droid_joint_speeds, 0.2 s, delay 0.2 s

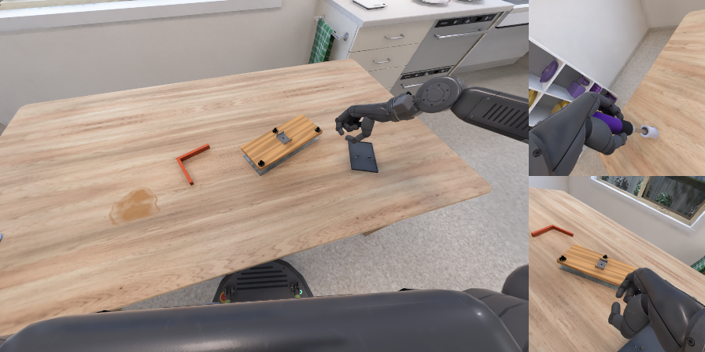R joints 112 71 -115 104 112 -41 -2, 481 -268 156, -13 28 -95, 87 49 2, 2, tips 17 35 106, 18 59 107, 6 43 74, -10 40 66, -22 39 60. L joints 96 98 -66 70 57 -91 43, 270 790 272, -4 -9 -99, -19 -98 10, 23, tips 15 -27 124, 24 -64 125, 6 -65 125, -10 -42 56, -22 -42 51. Torso joints 240. Base. Head -3 53. Camera 108 -2 554, 53 -4 -85, -6 -100 1

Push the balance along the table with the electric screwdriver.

[0.00, 0.00, 0.00, 0.00, 0.00, 0.00, 0.00, 0.99, 0.000, 0.000, 0.000, 0.000, 0.000, 0.000, 0.000, 0.000, 0.000, 0.000, 0.000, 0.000, 0.000, 0.000, 0.000, 0.00, 0.00, 0.00, 0.00, 0.00, 0.00, 0.00, 0.92, 0.000, 0.000, 0.000, 0.000, 0.000, 0.000, 0.000, 0.000, 0.000, 0.000, 0.000, 0.000, 0.000, 0.000, 0.000, 0.000, 0.000, 0.000, 0.00, 0.00, 0.00]
